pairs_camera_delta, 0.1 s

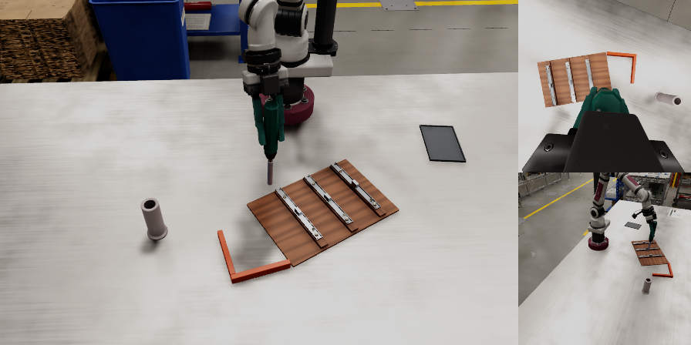R 25 -73 885, 11 89 44, -96 21 -19, 28. Camera 1591, 0 -70 -72

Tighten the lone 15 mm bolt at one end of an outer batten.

position x=+30 y=+1 z=+33 rotation rx=-0.5 ry=-5.4 rz=-5.9 grip=-28
